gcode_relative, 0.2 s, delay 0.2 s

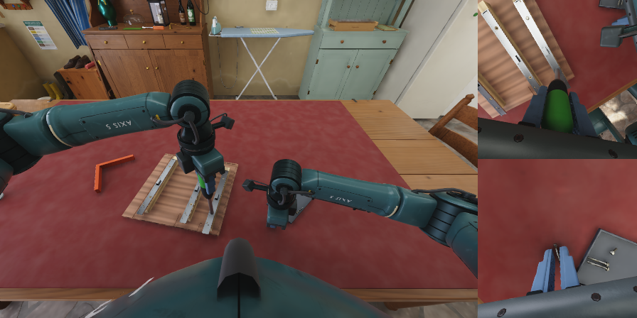R 367 -101 17, 1 0 -100, 98 -19 1, 9. L 385 79 176, -1 0 -100, -80 -60 1, 31. Base. Head 0 45. Camera 110 0 533, 71 0 -71, 0 -100 0

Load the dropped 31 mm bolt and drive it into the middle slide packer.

T1 G91 G1 X0.0 Y0.0 Z0.0 A0.0 B0.0 C0.0 S9.6
T2 G91 G1 X0.0 Y0.0 Z0.0 A0.0 B0.0 C0.0 S0.2
